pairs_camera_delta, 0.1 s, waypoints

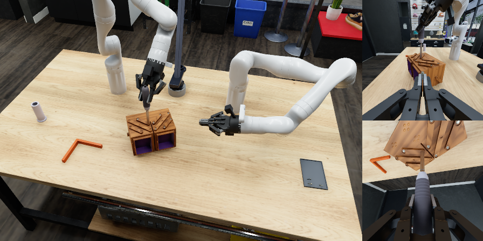R -142 -98 1161, -30 95 10, 90 31 -31, 29. L 101 8 1201, -97 -6 24, 21 -69 69, 2. Camera 1046, 1 -71 -70

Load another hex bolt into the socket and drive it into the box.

R: position x=+0 y=-21 z=-21 rotation rx=+0.5 ry=-0.1 rz=-0.1 grip=-29 | L: position x=+0 y=+0 z=+0 grip=-1
